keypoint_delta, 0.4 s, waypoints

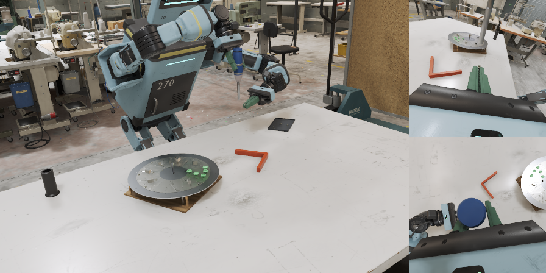R 113 311 1410, 34 87 -37, -74 0 -67, 34. L 148 487 1450, -72 26 -65, -67 1 74, 2. Base. Camera 645, -2 39 92, 100 6 0

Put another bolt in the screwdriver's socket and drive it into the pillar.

R530512523476500478527500523 L500500500503501497497501504 B501500500
